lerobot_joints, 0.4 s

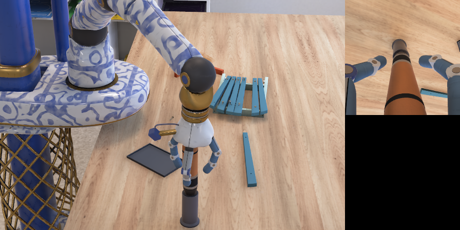R joints 65 51 18 66 -14 70 -127, 382 -467 153, -5 7 -100, 17 98 6, 59, tips 0 -37 147, 33 19 147, -33 19 147. Torso joints 522. Base. Camera 420 -1568 903, -6 87 -48, 100 7 0
{"j1.pos": 65.0, "j2.pos": 51.1, "j3.pos": 18.0, "j4.pos": 65.6, "j5.pos": -14.5, "j6.pos": 70.3, "j7.pos": -127.4, "grip.pos": 42, "thumb_x.pos": 0.0, "thumb_y.pos": -37.0, "thumb_z.pos": 146.8, "index_x.pos": 32.7, "index_y.pos": 18.9, "index_z.pos": 146.9, "middle_x.pos": -32.9, "middle_y.pos": 19.2, "middle_z.pos": 146.7, "t1.pos": 521.6, "forward.pos": 0.0, "left.pos": 0.0, "turn_left.pos": 0.0}

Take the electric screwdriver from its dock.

{"j1.pos": 65.0, "j2.pos": 51.3, "j3.pos": 18.0, "j4.pos": 66.1, "j5.pos": -14.5, "j6.pos": 69.7, "j7.pos": -127.3, "grip.pos": 41, "thumb_x.pos": 0.0, "thumb_y.pos": -36.8, "thumb_z.pos": 147.0, "index_x.pos": 31.8, "index_y.pos": 18.6, "index_z.pos": 147.1, "middle_x.pos": -32.1, "middle_y.pos": 18.8, "middle_z.pos": 146.8, "t1.pos": 521.6, "forward.pos": 0.0, "left.pos": 0.0, "turn_left.pos": 0.0}
